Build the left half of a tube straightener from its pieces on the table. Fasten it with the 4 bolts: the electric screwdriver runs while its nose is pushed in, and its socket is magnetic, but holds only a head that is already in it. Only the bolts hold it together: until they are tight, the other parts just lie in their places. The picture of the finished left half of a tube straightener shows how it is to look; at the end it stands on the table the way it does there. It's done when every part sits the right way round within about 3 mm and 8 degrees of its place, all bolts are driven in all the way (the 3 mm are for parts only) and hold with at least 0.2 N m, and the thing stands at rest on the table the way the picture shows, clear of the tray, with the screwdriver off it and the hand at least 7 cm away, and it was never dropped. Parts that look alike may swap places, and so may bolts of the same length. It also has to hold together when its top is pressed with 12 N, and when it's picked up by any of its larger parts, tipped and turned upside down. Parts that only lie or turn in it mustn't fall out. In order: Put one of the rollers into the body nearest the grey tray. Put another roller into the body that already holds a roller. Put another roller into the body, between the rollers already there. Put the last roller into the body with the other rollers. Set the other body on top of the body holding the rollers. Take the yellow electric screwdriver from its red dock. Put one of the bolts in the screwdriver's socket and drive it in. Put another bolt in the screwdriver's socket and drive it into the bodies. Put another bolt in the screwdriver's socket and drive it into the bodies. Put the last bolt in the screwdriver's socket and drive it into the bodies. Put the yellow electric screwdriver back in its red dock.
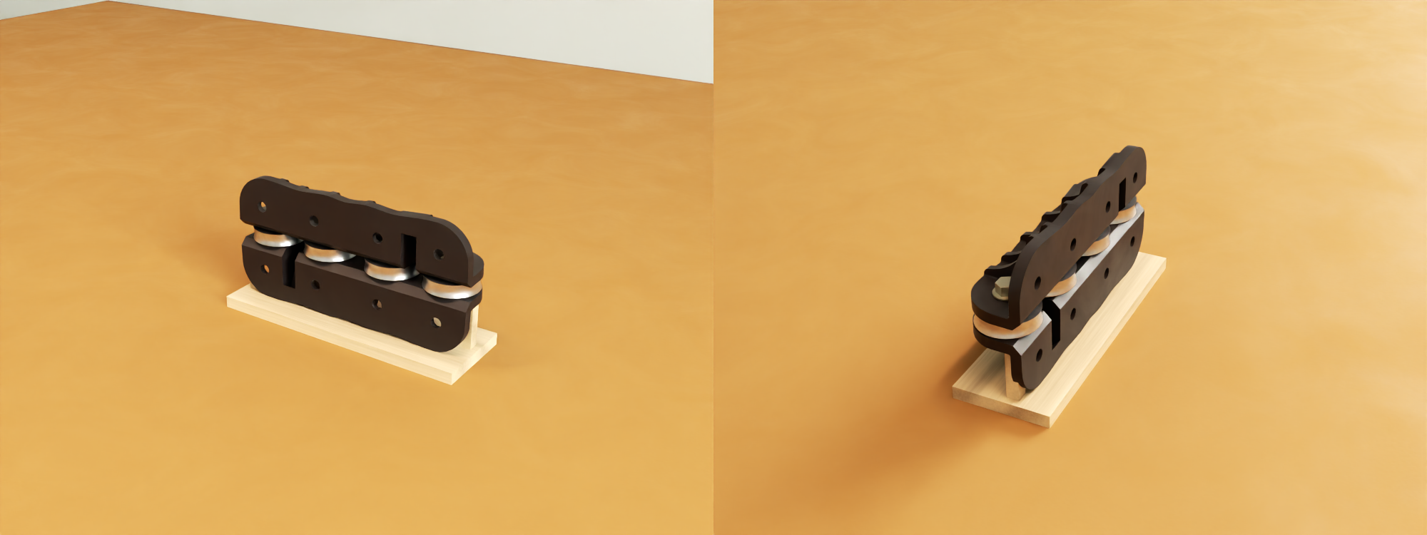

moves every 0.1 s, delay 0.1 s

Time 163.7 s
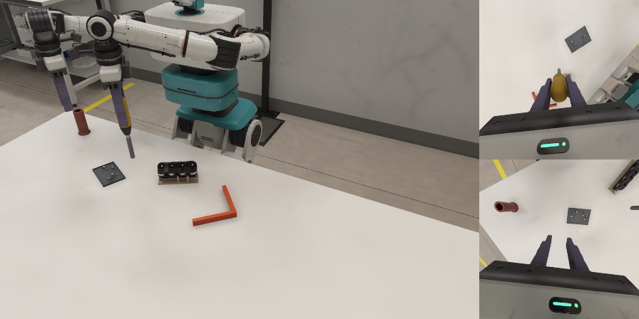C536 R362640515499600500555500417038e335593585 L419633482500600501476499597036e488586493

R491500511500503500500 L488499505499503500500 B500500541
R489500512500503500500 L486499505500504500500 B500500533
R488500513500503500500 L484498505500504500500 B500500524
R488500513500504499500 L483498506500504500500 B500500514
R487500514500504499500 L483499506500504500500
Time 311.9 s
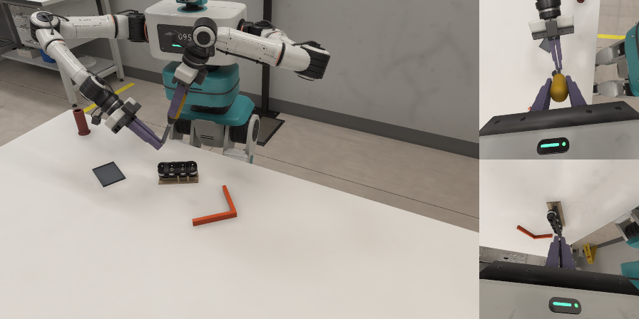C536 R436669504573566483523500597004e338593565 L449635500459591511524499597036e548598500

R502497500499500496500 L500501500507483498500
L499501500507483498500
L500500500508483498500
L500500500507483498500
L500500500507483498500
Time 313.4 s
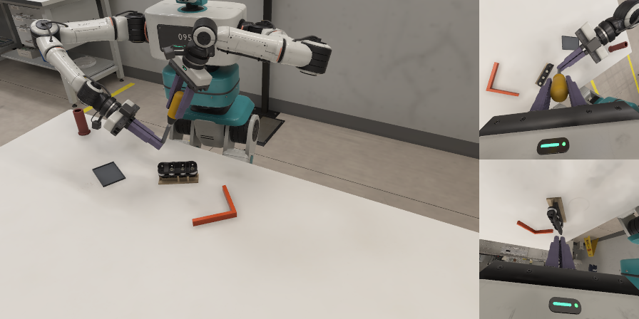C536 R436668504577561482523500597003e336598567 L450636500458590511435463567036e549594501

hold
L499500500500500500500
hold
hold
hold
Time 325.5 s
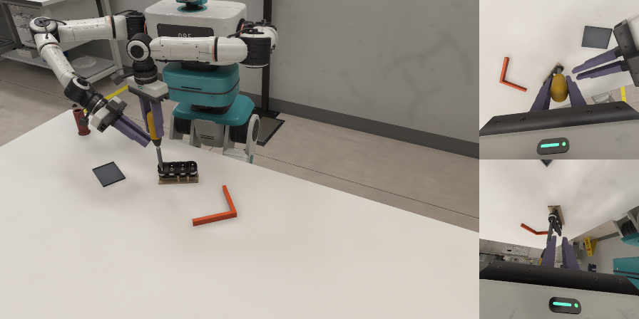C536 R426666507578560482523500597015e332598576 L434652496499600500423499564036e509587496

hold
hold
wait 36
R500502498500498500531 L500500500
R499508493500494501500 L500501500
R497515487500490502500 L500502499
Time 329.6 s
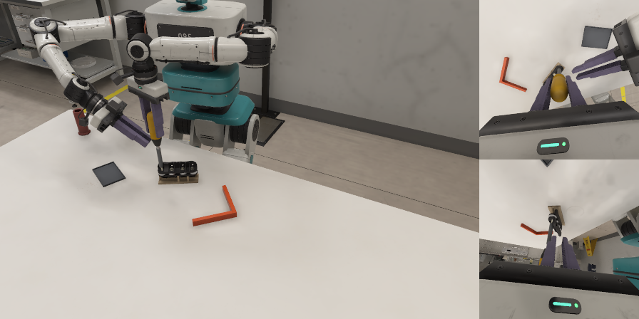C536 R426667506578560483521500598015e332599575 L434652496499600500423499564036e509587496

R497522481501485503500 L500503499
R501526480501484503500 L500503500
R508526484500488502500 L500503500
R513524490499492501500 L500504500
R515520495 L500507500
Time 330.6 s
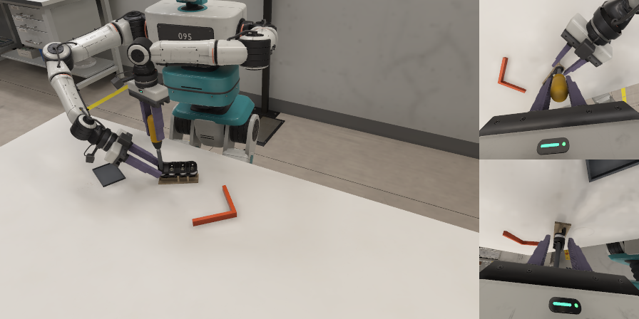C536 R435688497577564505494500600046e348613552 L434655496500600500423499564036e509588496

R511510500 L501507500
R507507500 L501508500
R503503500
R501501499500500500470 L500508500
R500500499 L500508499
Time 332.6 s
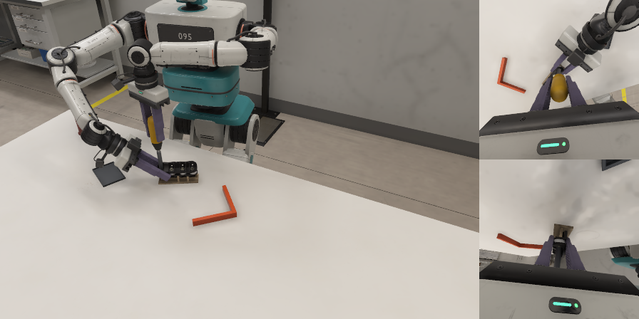C536 R441692497577564505494500600028e351616550 L434656496499600500423499564036e509589496

L500511499
hold
hold
L501511500
hold
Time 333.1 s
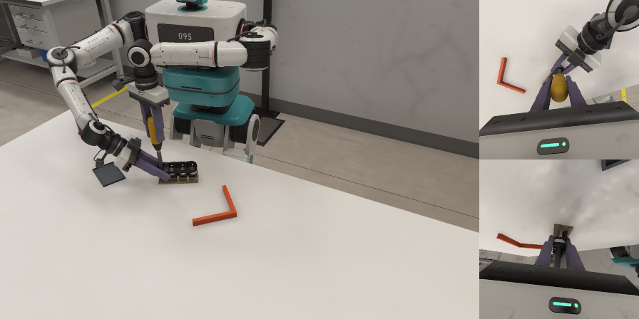C536 R441692497577564505494500600028e351616550 L434656496500600501423499564036e509589496

hold
hold
hold
hold
hold
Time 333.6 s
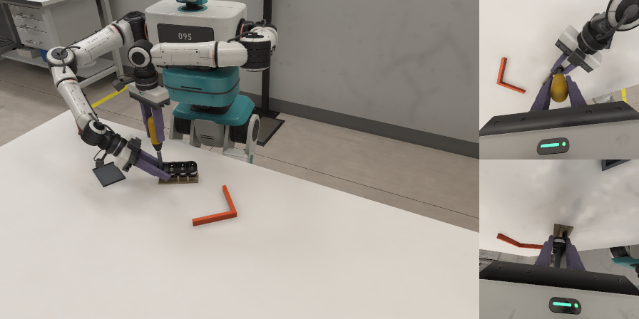C536 R441692497577564505494500600028e351616550 L434656496499600500423499564036e509589496

hold
L501511500
hold
hold
hold
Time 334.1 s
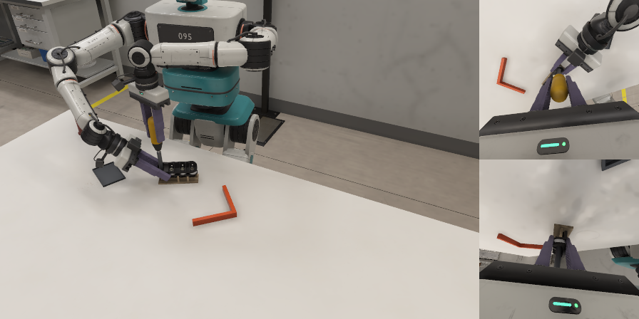C536 R441692497577564504494500600028e351616550 L434656496499600500423499564036e509589496

hold
hold
hold
hold
hold
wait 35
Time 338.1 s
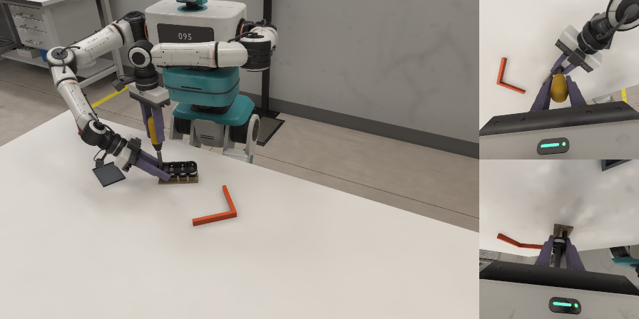C536 R440692497577564505494500600028e351616550 L434656496499600500423499564036e509589496

hold
hold
hold
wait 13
R499502499 L501507500
R499504499 L501501500
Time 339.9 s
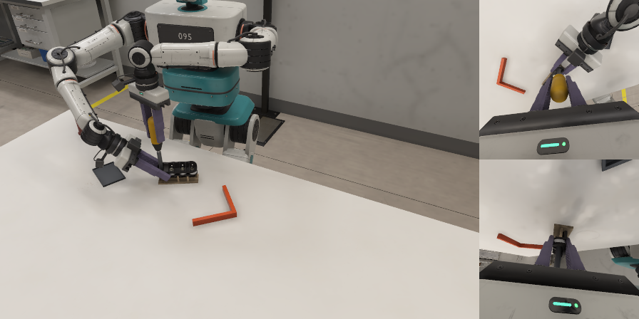C536 R440692497577564505494500600028e351616550 L434656496499600500423499564036e509590496

R499505500 L500493500
L500484500
L500475500
L500470499
R499504500 L500475499
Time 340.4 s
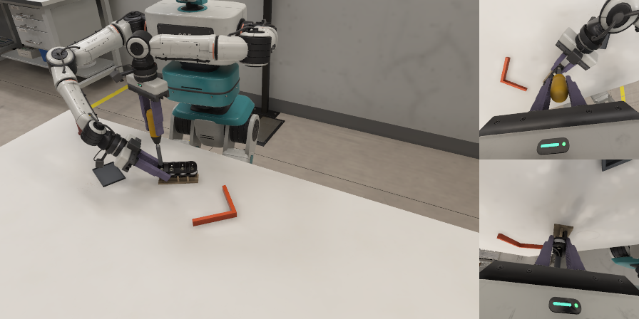C536 R440692497577564505494500600028e351616550 L434648496499600501423499564036e509586496

R499502500500500501515 L500482499
R499501500500500501514 L501491500
L500496500
R499501501500500500500
hold
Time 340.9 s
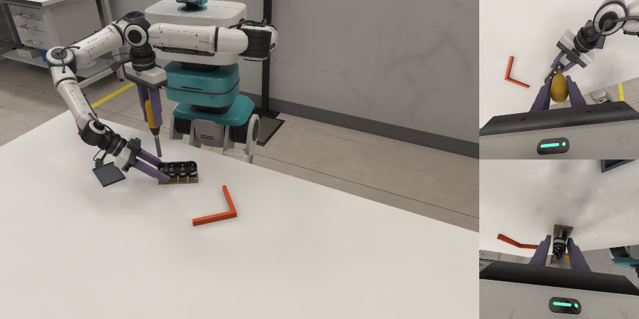C536 R440692497577564505494500600042e351616550 L434642496499600501424499564036e509583497

hold
R501500500
hold
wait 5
R496496500
R490490499
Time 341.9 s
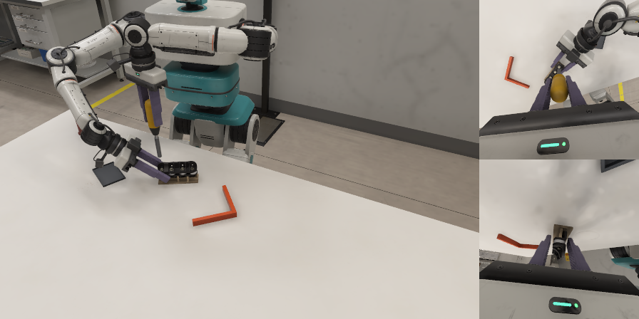C536 R440692497577564505494500600042e351616550 L434642496499600501423499564036e509583497

R482482499
R474476500
R468473499
R464473498
R464476498
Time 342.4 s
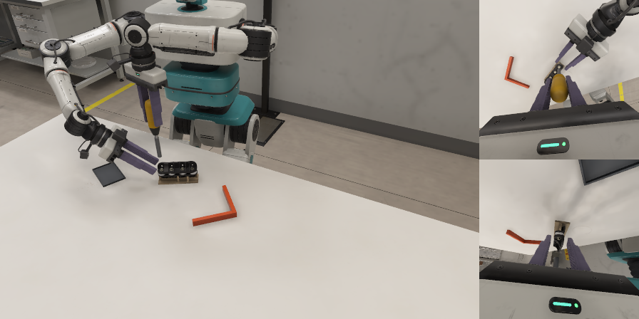C536 R429682497577564504494500600042e345610556 L434642496499600501423499564036e509583497

R466479498
R471483499
R476486499
R482489499
R488492499
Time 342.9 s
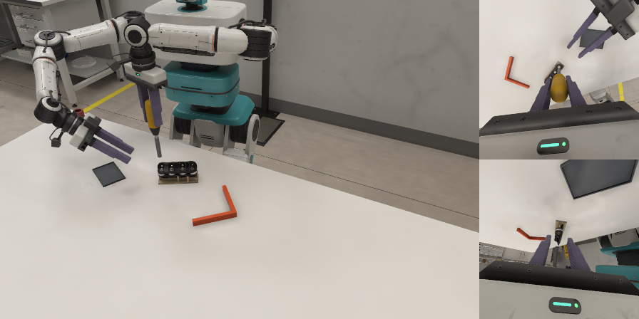C536 R411671496577564504494500600042e340605562 L434642496499600501423499564036e509583497

R493496500
hold
hold
hold
hold
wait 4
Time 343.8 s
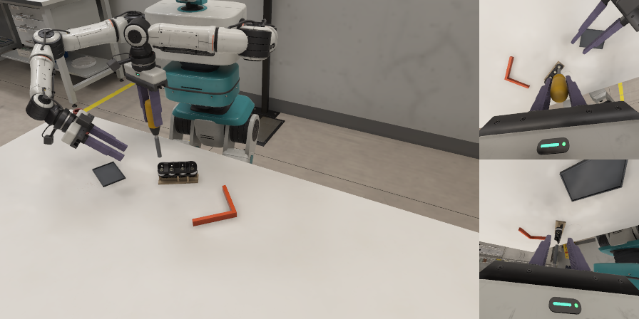C536 R408669496577564505494500600042e339604563 L434642496499600501423499564036e509583497

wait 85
R500497500 L500497500
R499489500 L500491501
R499479500 L500485501
R500469500 L500483501
R500463500e499480504 L500483500
R500462501 L500486500
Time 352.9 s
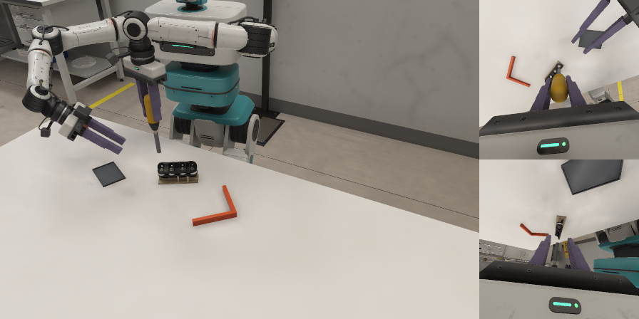C536 R408660495577564504494500600042e339600564 L434637496499600501423499564036e509580498

R500464501 L500491500
R500470500
R500477500
R501483500
R501490500 L500499501
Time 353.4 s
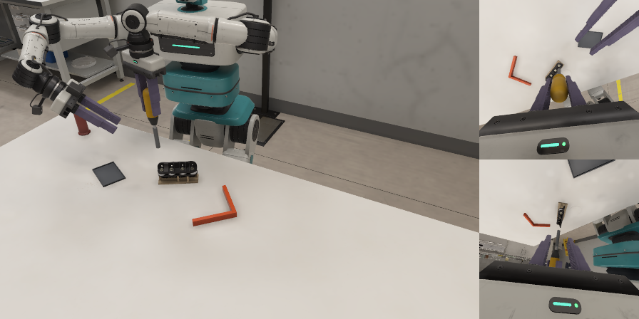C536 R407643496576564504494500600042e338592566 L434633496499600501423499564036e508579499

R500495500
hold
hold
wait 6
B500500499
R498500501 L498499500 B500500494
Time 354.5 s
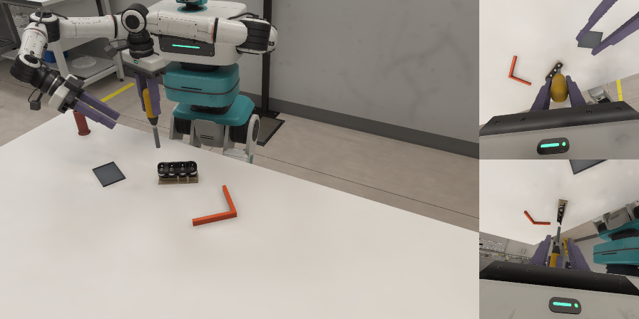C536 R408640496577564505494500600042e339591566 L434633496499600501423499564036e508579499

R495500503500502500500 L495499502500501500500 B500500485
R490500506500503500500 L490499504500503500500 B500500475
R486500509500504500500 L486499505500504500500 B500500466
R485500510500504500500 L485499505500504500500 B500500457
R486500510500503500500 L486499506499504500500 B500500450
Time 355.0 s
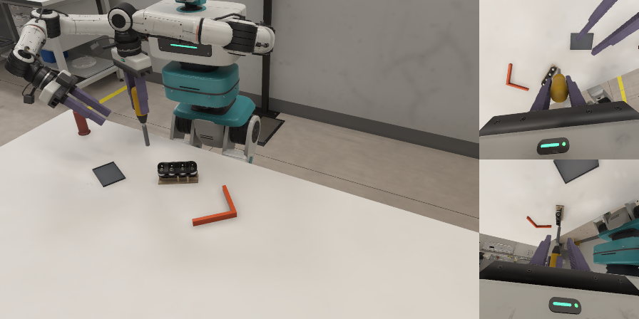C536 R396640502576564496505500600042e334591579 L423633500499600501431499572036e497579497

R488500510500503500500 L488499507499504500500 B500500443
R490499510500503500500 L489499507500503500500 B500500436
R491499509500503500500 L490499507500503500500 B500500431
R493500509500503500500 L492499506500503500500 B500500427
R494500507500502500500 L494498505500502501500 B500500424
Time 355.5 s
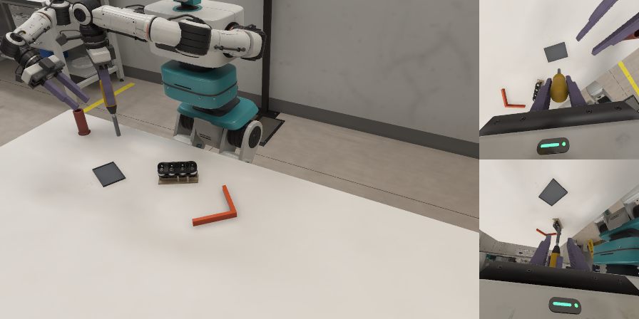C536 R370640527572564474534500594042e331592619 L395633517500600501455499589036e466579496

R496500506500501500500 L495498505500501501500 B500500422
R498500505500501500500 L497499504500501500500 B500500421
R499500503 L499499502500501500500 B500500421
L500499501 B500500422
R501500499 L501499499 B500500425
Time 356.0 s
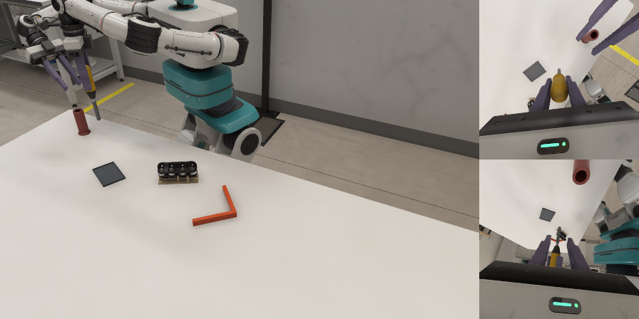C536 R351640561560564452563500578042e343592662 L371633544501600501487499599036e432579503

R501500497 L501499498 B500500429
R502500495501499500500 L502499495500499501500 B500500434
R502500492501498500500 L503499493500498500500 B500500439
R502500490500497500500 L503499491500497500500 B500500446
R501500489500497500500 L503499490500497500500 B500500453
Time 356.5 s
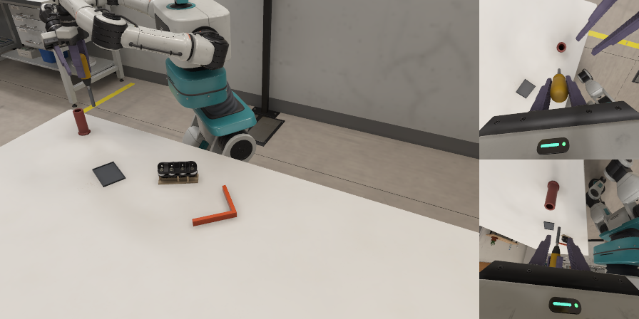C536 R345640591546564439580500560042e362592690 L359633569500600501512499599036e408579513

R501500487500497500500 L504499489500497500500 B500500461
R501499485500497500500 L504499487500497500500 B500500470
R501499484500496500500 L504499486500496500500 B500500480
R500500483500496500500 L504499485500496500500 B500500489
R501501483500496500500e491496482 L504499485500496499500
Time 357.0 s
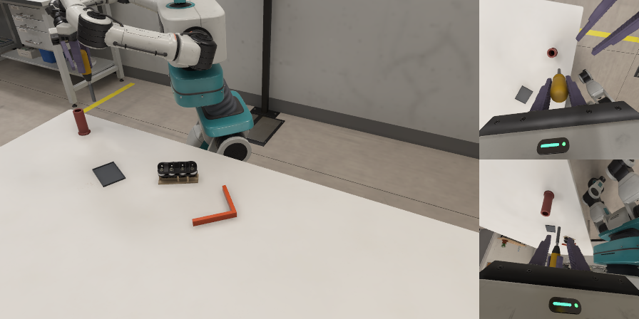C536 R344640600541564435584500554042e370592696 L357633577500600500519500598036e398579515

R501500485500497500500 L503499487500496499500
R500499489500498500500 L502499491
R500500495 L502498496500499500500
R500500498 L501499498
hold
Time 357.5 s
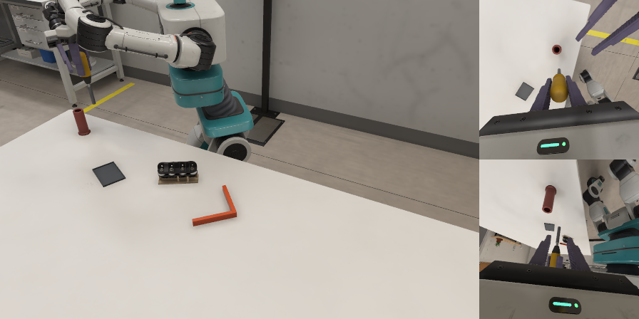C536 R344640594544564437582500558042e368591689 L359633571501600501514499599036e400579510

hold
hold
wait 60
R500500503501500501500 L497499500
R497500513505500504500 L488499501
R494500525511500507500 L478499503
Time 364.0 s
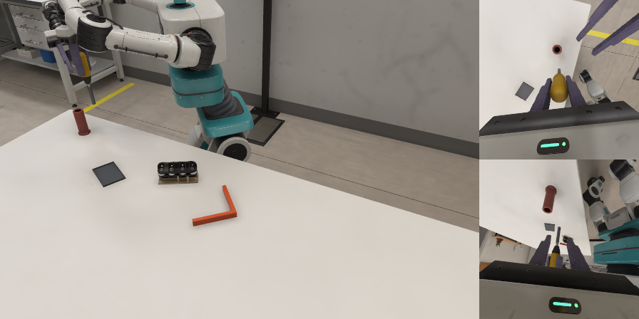C536 R344640594544565438582500557042e368590689 L358633571501600501514499599036e400579510

R492501536516500511500 L469499506500500501500
R489501545520500514500 L465500507
R487500551523500516500 L469505506
R487500552524499516500 L478511504
R487499551523499515500e514478506 L488512501
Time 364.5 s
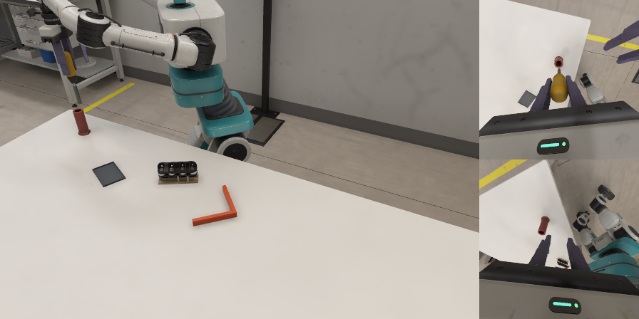C536 R339641615526589462582500557042e374580695 L343634574501600501514499599036e395581522

R488499547520500513500 L496509501
R491498539517500511500 L500504500
R493498531513500509500
R495499522510500506500 L500499500
R498500514506500503500
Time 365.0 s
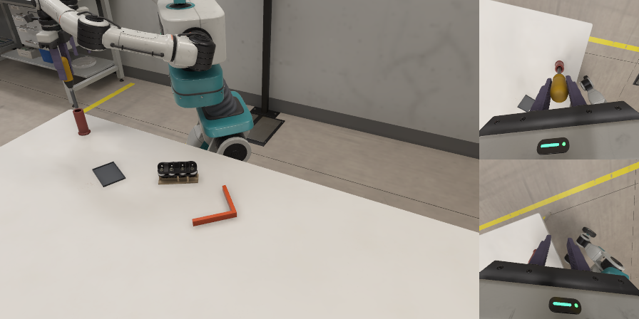C536 R333640640502600496582500557042e381572699 L340639574500600501514499599036e394583524

R499501506503500501500
hold
hold
hold
hold
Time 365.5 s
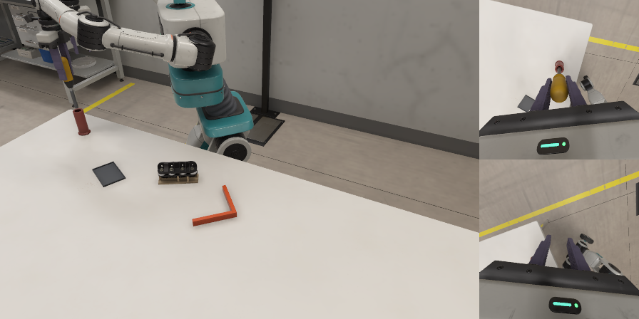C536 R332641642501600500582499557042e381572699 L339639575500600501514499599036e394583524

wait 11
L500500500
L500507500
L500516501
L500525501
L501531501
L501534501
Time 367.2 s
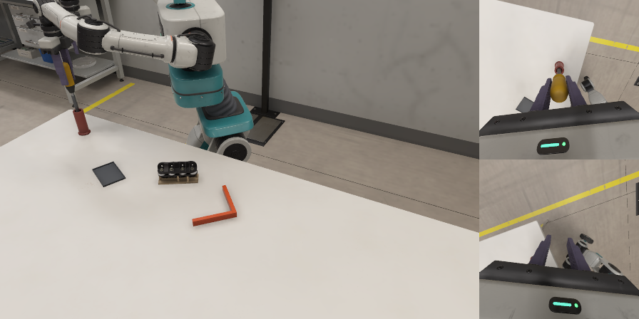C536 R332641642501600500582499557042e381572699 L339646575500600501514499599036e393587523

L501534501
L501530500
L500524500
L500516500
L500510500
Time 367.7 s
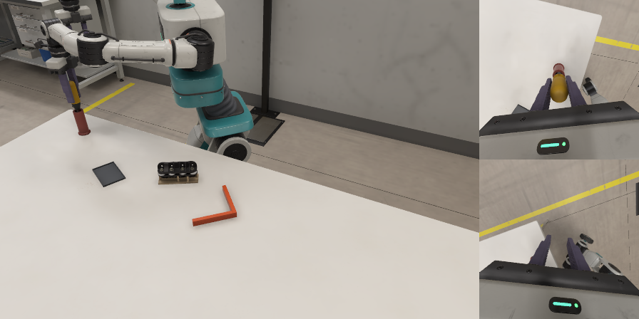C536 R332641642501600500582499557042e381572699 L340663575500600501514499599036e392595521

L499504500
hold
R500500500
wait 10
L500501501500500500522
hold
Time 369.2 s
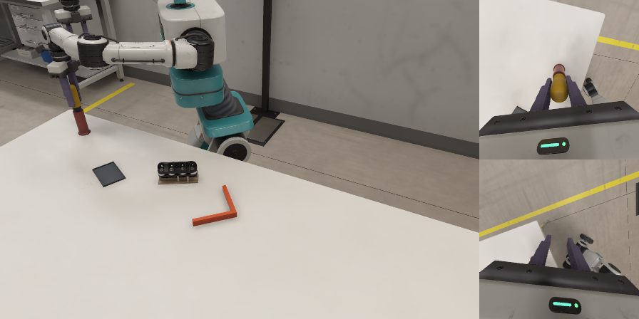C536 R332640642501600500582499557042e381572699 L340666575500600500514500599036e392597521

hold
hold
hold
hold
L500498499
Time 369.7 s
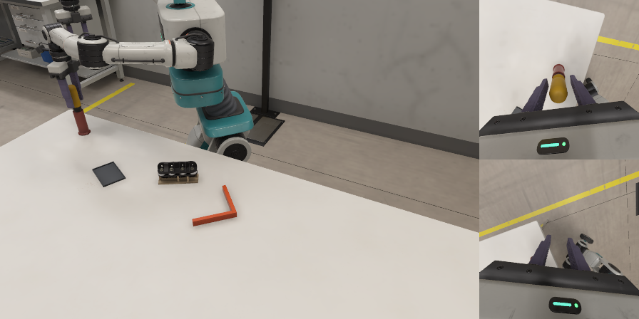C536 R332641642501600500582499557042e381572699 L340666575500600500515500599058e392597522

L500490499
L501479499
L501466499
L502457499
L502455500
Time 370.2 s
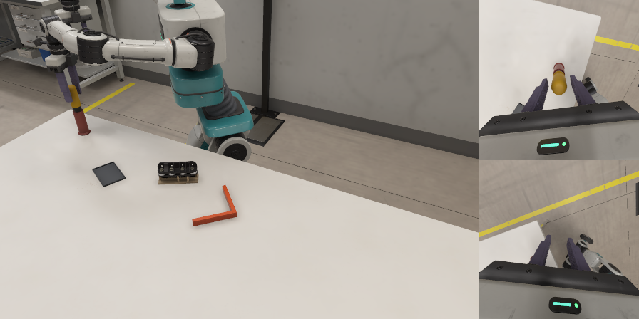C536 R332640642501600500582499557042e381572699 L340657575500600500514500599058e393592521

L503460500500500500500
L510472501
L517484503
L516491503
L510495503
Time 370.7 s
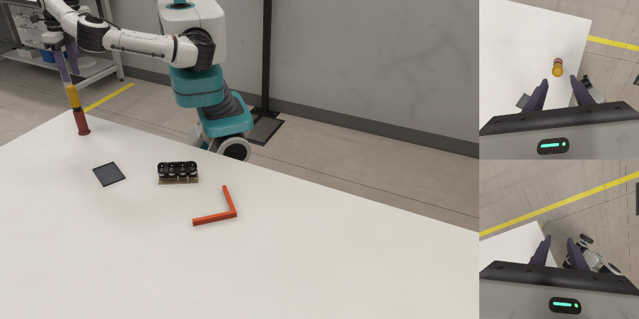C536 R332640642501600500582499557042e381572699 L344639575500600500514500599058e395583521

L505499502
hold
hold
hold
hold
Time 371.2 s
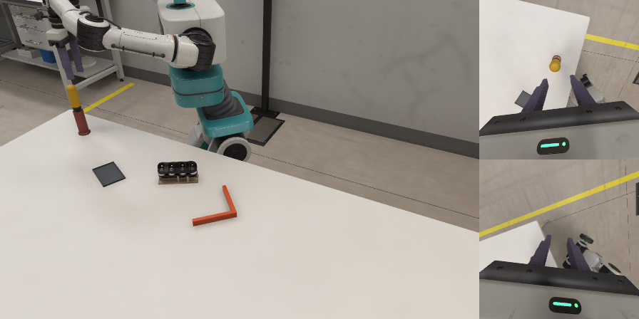C536 R332640642501600500582499557042e381572699 L347638576500600500514500599058e396582520

hold
hold
hold
hold
hold
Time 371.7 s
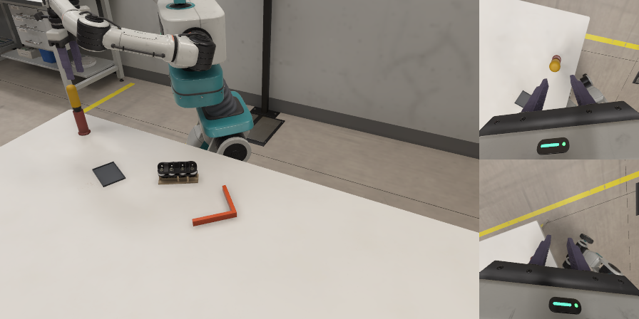C536 R332640642501600500582499557042e381572699 L347638576500600500514500599058e396582520

done
